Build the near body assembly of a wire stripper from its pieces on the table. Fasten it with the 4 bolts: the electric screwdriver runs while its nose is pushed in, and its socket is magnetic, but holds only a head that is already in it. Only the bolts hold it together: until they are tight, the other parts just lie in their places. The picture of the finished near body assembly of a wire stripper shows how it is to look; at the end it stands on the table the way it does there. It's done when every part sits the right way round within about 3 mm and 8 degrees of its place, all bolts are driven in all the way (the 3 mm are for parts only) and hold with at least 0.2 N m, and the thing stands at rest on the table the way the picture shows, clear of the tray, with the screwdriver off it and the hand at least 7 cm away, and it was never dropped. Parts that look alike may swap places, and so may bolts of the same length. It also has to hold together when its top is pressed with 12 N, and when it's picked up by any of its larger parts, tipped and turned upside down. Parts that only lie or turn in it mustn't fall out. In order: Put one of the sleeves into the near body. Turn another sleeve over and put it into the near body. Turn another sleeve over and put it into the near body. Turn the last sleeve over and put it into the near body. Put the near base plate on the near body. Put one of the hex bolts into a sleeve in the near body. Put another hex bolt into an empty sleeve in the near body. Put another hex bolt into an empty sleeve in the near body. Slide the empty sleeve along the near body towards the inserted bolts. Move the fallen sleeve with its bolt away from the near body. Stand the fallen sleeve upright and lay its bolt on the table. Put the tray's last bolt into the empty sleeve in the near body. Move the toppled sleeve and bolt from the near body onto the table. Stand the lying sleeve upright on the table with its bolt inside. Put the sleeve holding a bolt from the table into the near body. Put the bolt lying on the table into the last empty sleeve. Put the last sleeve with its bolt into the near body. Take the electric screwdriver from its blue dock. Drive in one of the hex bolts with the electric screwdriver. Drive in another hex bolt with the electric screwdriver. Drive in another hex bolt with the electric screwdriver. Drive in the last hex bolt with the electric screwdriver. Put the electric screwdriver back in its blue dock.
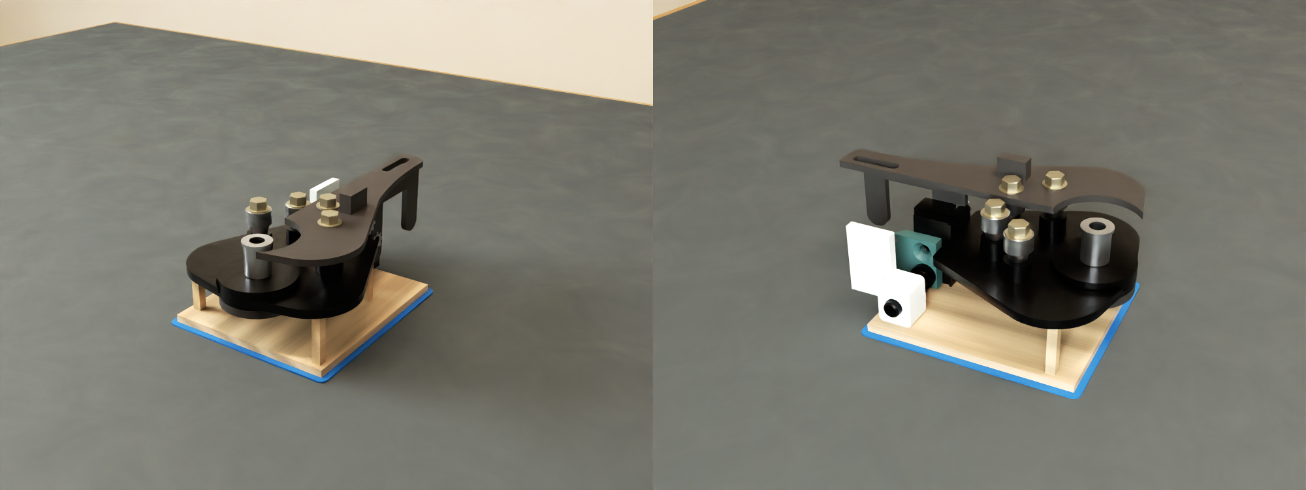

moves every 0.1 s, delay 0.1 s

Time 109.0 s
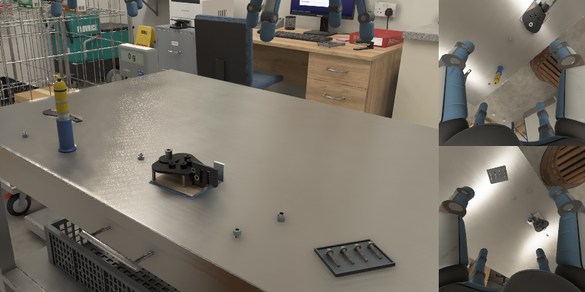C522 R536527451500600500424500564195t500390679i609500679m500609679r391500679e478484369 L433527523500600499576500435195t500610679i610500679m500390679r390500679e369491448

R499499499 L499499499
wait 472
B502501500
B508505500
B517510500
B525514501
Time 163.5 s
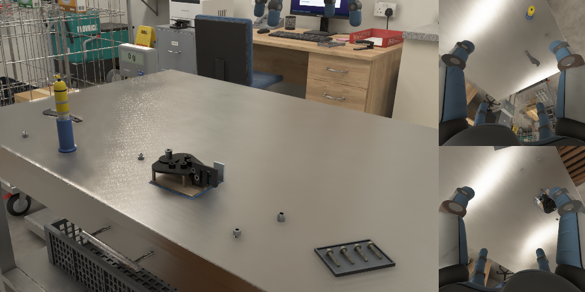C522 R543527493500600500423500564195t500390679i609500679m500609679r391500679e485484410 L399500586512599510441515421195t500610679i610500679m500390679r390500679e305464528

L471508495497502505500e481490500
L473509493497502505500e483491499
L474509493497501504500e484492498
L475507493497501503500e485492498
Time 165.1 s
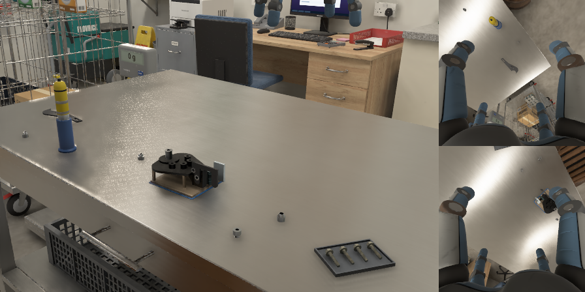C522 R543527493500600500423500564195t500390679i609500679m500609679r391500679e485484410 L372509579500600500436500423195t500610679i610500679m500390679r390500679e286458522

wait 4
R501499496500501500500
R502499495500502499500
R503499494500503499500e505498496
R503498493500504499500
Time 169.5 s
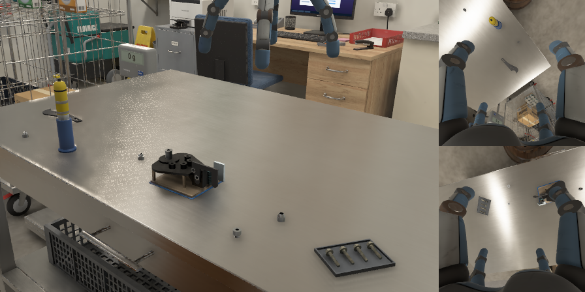C522 R521536452501600500517500599195t500390679i609500679m500609679r391500679e478491360 L372509579500600500436500423195t500610679i610500679m500390679r390500679e286457522

hold
hold
R499500498
R499501498500501500500
R500504498 L500503498
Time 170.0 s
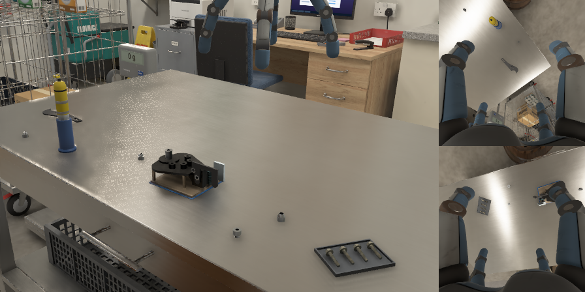C522 R521537452500600499517500599195t500390679i609500679m500609679r391500679e478491360 L372509579500600500436500423195t500610679i610500679m500390679r390500679e286457522

R500509499e503508501 L500508498e502509502
R500514499e503516501 L500514498e502516503
R500518498e502521502 L500518499e502520503
R500522498e502523501 L500521499e502523502
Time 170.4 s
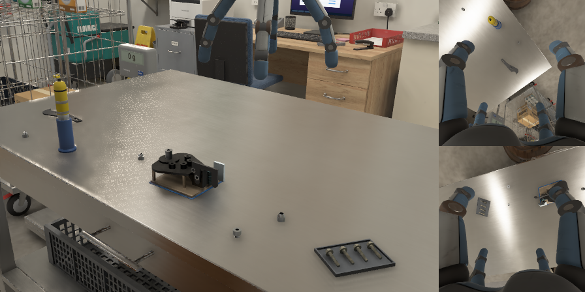C522 R521543452500600499517501598195t500390679i609500679m500609679r391500679e478497360 L372515579500600500436500423195t500610679i610500679m500390679r390500679e286464522

R500527499e502528501 L500526498e502527502
R500530498e502532502 L500529498e501531502
R500532498e503537501 L500532499e501535504
R500534499e505542501 L499534499e500538505
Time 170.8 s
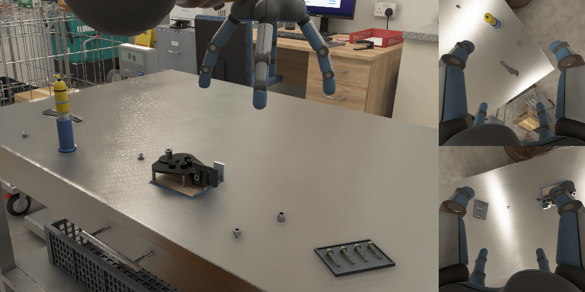C522 R521556451500600499517501599195t500390679i609500679m500609679r391500679e477508360 L372529579500600500436499423195t500610679i610500679m500390679r390500679e287476521

R500535499e507547501 L500535498e498541507
R499536498e508552500 L500534498e497543510
R499535498e511557500 L500533499e495545513
R500533498e513560500 L500532498e494546515
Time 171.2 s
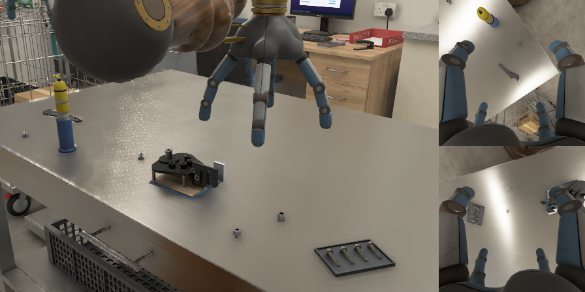C522 R521572452500600499517501599195t500390679i609500679m500609679r391500679e475519360 L372544579500600499436499423195t500610679i610500679m500390679r390500679e289489519

R500530498e515562500 L500530498e493546517
R500527498e517563499 L499527498e491545519
R500523498e518562499 L499523498e490543520
R499519498e518559499 L499518498e490539521
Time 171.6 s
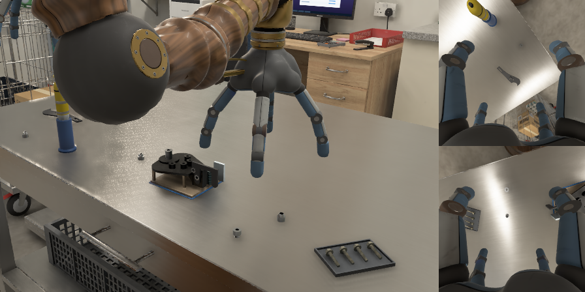C522 R521584452500600499517501598195t500390679i609500679m500609679r391500679e474529360 L372557579500600499436499423195t500610679i610500679m500390679r390500679e289500517

R499514498e518554499 L500513498e491534521
R500509499e518547499 L500508499e491528521
Re516538500 Le492521519
Re514529500 Le494515516
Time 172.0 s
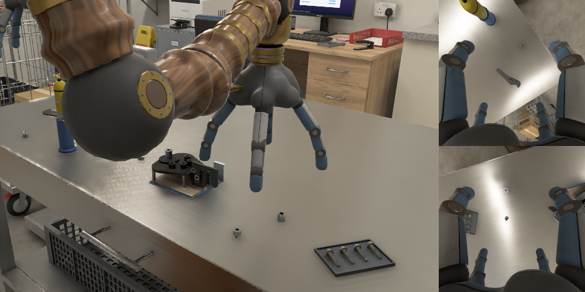C522 R521589452500600499517501598195t500390679i609500679m500609679r391500679e476538360 L372561579500600500436500423195t500610679i610500679m500390679r390500679e288507520

Re511520500 Le496509512
R499500498 L500499498
hold
hold
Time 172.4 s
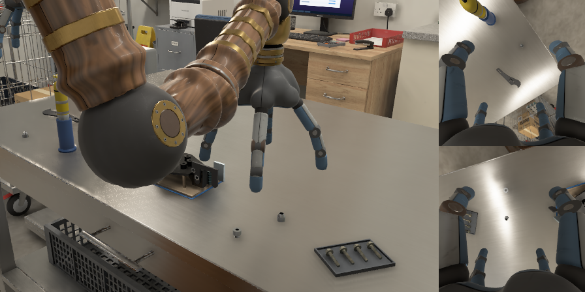C522 R521588452501600500517500598195t500390679i609500679m500609679r391500679e478543360 L372561579500600500436500423195t500610679i610500679m500390679r390500679e286509522

hold
hold
hold
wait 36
Ri502500499r498500499
